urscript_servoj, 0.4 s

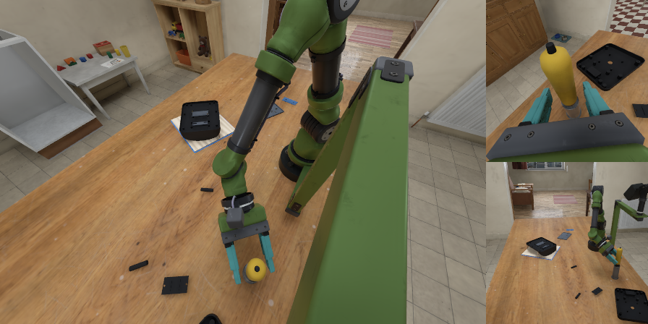R joints -51 19 14 130 -80 -58 -126, 6 410 138, -60 60 -53, 71 71 0, 60. Camera 16 436 537, 29 -51 -81, -87 -49 0
servoj([-0.8952, 0.3297, 0.2391, 2.2650, -1.3982, -1.0128, -2.1943])
rq_move(92)

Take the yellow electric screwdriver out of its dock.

servoj([-0.8931, 0.3283, 0.2385, 2.2673, -1.3972, -1.0146, -2.1967])
rq_move(193)
